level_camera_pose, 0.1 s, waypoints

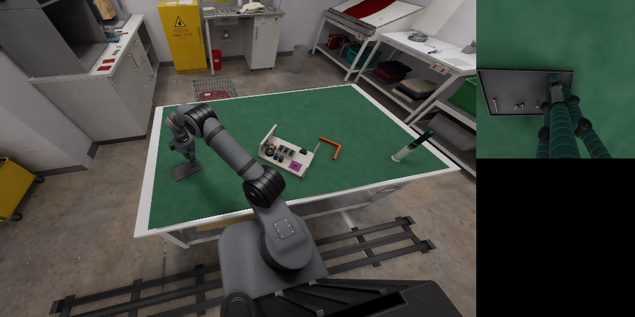R -270 756 539, 0 100 -1, 21 1 98, 13. Base. Camera 771, 0 80 60, 100 0 0
R433689385500600499521501598013 B500500500

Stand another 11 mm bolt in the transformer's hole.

R433689385500600499522501598007
